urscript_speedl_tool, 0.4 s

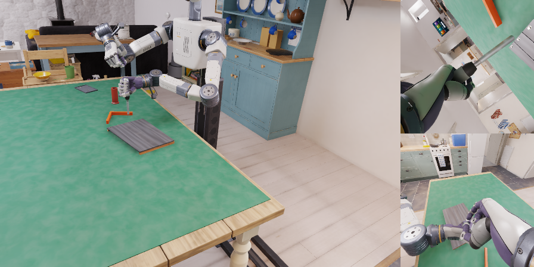R -362 408 1468, 58 81 0, -4 2 -100, 5, tips 18 33 106, 18 61 108, 6 43 74, -10 40 66, -21 39 60. L -374 523 1389, -35 11 -93, 93 -11 -36, 0, tips 35 -64 103, 20 -38 68, 5 -37 67, -9 -33 62, -22 -32 59. Base. Camera 733, 3 46 89, 100 -6 0

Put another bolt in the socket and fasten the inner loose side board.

speedl(in_tool([0.000, 0.000, 0.000, 0.00, 0.00, 0.00]), a=5) # right
rq_move(241) # right
set_thumb([0.000, 0.000, 0.000]) # right
set_index([0.000, 0.000, 0.000]) # right
set_middle([0.000, 0.000, 0.000]) # right
set_ring([0.000, 0.000, 0.000]) # right
set_little([0.000, 0.000, 0.000]) # right
speedl(in_tool([0.000, 0.000, 0.000, 0.00, 0.00, 0.00]), a=5) # left
rq_move(255) # left
set_thumb([0.000, 0.000, 0.000]) # left
set_index([0.000, 0.000, 0.000]) # left
set_middle([0.000, 0.000, 0.000]) # left
set_ring([0.000, 0.000, 0.000]) # left
set_little([0.000, 0.000, 0.000]) # left
set_base([-0.041, -0.279, 0.471])
